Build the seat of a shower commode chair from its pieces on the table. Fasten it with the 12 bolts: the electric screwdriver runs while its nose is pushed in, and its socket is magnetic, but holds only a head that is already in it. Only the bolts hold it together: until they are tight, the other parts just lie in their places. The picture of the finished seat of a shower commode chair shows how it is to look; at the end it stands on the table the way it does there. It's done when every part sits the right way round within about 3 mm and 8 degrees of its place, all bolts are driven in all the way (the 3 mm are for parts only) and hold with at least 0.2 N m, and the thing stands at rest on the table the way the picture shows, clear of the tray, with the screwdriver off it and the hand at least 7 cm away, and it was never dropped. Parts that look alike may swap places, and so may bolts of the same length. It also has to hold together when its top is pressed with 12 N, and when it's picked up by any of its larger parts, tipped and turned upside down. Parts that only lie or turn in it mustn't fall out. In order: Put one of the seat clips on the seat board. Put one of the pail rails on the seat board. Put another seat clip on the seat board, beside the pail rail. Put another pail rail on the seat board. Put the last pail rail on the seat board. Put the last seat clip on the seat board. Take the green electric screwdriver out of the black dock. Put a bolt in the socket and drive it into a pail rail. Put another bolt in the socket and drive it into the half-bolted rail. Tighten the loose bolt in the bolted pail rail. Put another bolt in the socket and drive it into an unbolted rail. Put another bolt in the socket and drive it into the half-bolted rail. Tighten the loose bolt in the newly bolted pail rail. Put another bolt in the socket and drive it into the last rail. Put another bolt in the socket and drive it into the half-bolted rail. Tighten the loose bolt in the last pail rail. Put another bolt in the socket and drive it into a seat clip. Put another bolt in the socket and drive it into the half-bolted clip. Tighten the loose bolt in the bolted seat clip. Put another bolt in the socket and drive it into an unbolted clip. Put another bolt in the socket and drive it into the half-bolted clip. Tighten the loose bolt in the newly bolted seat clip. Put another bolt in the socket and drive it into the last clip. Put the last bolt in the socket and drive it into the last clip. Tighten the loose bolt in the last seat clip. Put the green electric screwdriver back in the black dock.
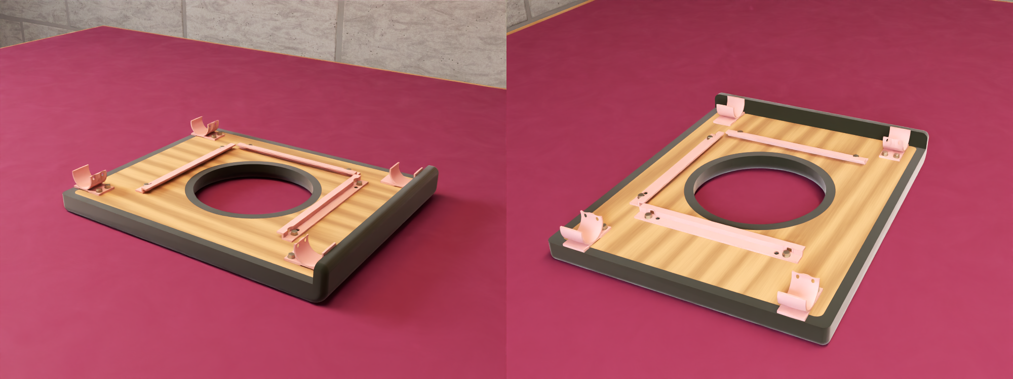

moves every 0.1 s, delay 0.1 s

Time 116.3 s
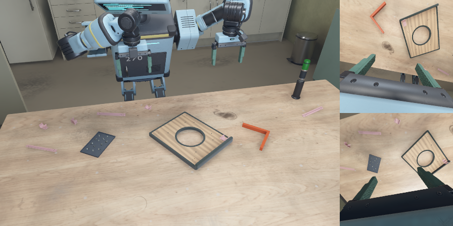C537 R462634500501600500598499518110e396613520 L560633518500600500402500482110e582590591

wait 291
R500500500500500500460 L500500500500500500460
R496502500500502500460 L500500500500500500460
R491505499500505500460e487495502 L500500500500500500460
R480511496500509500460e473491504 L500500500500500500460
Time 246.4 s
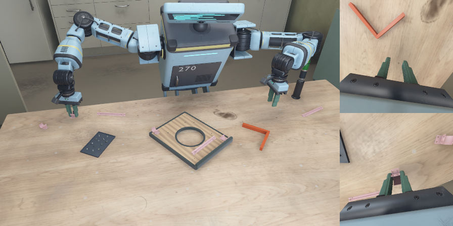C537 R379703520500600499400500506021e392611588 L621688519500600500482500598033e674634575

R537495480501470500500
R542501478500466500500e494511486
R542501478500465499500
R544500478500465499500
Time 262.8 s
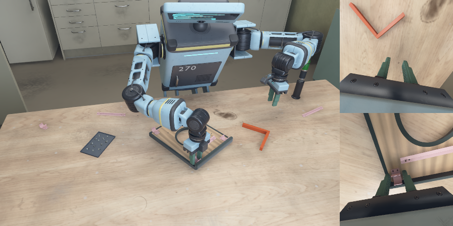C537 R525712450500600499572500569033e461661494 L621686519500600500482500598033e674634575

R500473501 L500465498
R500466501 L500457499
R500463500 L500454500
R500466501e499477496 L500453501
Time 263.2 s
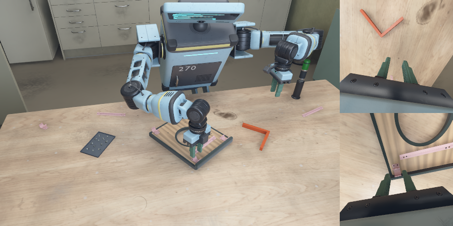C537 R524698450501600499572500569033e460654492 L621669519499600500482500598033e674629574

R500471501 L501454501501500499500
R499479500 L500457500e495481494
R500487500e500487498 L499462499
R500493500 L499472500
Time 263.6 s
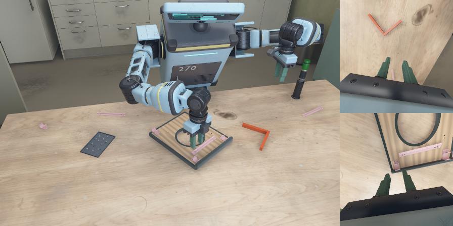C537 R524688450500600499572500569033e460647491 L621648519500600500482500598033e671621571

L500482500
L501492499
L500497499
hold
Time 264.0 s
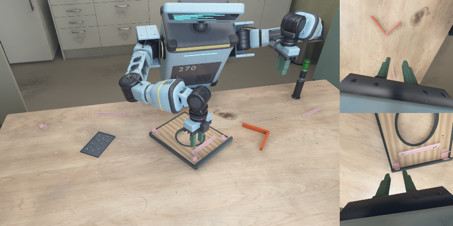C537 R524688451500600499572500569033e460646491 L621645519500600501482499598033e671619570

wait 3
B500501500
B500505500
R501500500 B499510500
B499516500
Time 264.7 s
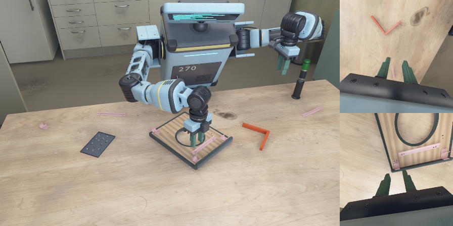C537 R525688451501600499572500569033e462646492 L622645519501600501482499598033e673619571

B499521500
B499525500
B499528500
B499531500
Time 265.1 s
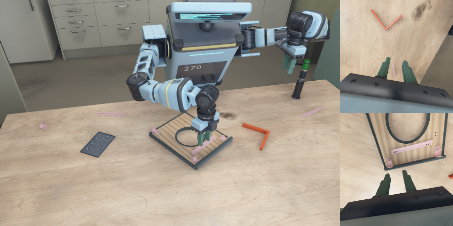C537 R535688453501600499572500569033e472646494 L631645521500600501482499598033e683619573

B498534500
B498536500
B498537500
B498537500
